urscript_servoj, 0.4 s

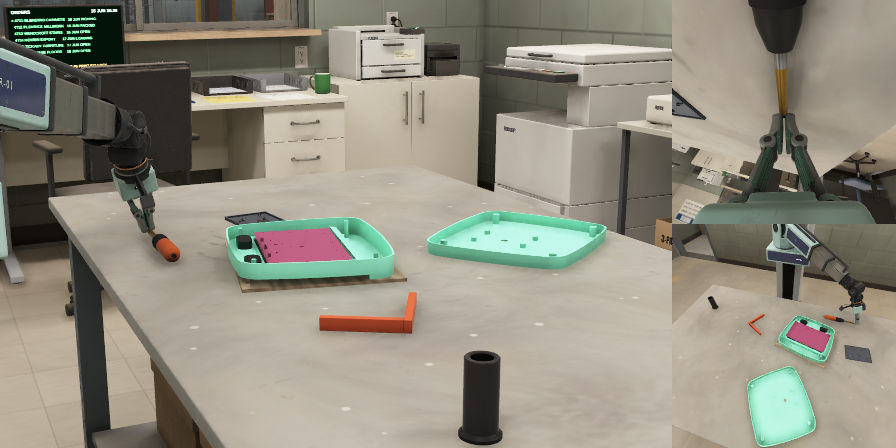R joints -56 75 113 113 2 -48 -37, 478 633 29, 24 40 -89, -97 2 -25, 2. Torso joints 675. Base. Camera 56 -1239 473, 40 89 -23, 91 -41 -1
servoj([-0.9712, 1.3131, 0.113, 0.113, 0.0262, -0.8298, -0.6511])
rq_move(250)
set_torso([0.675])
set_base([0.000, 0.000, 0.0000])

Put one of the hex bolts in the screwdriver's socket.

servoj([-0.9443, 1.3276, 0.121, 0.121, 0.1467, -0.9126, -0.7147])
rq_move(255)
set_base([0.000, 0.000, 0.0004])
